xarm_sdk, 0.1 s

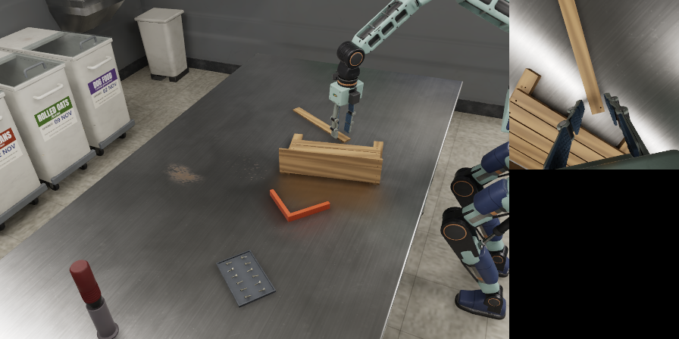R 583 236 36, 6 -3 -100, -50 -87 0, 48. Base. Camera 189 1528 859, 41 -69 -59, -88 -47 -6
arm.set_servo_cartesian([583.4, 235.6, 36.2, -179.9, -4.0, -29.7])
arm.set_gripper_position(293)
base.move(0.0, 0.0, 0.0)

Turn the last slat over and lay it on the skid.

arm.set_servo_cartesian([609.1, 221.5, 42.8, -180.0, -10.4, -29.7])
base.move(0.0, 0.2, 0.0)
